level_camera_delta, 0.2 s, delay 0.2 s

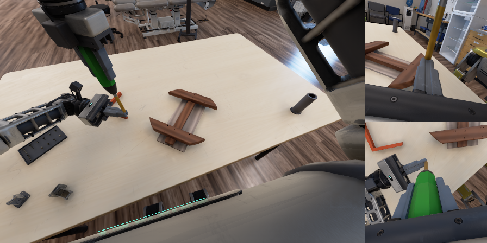R -195 192 280, 0 100 0, 95 0 -31, 33. L -205 351 280, 99 1 -16, -16 0 -99, 0. Base. Head -15 55. Camera 495, 0 82 57, 100 0 0

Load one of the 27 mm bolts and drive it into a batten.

R500500499500437500467 L500498500500500499501 B500500500 E500500
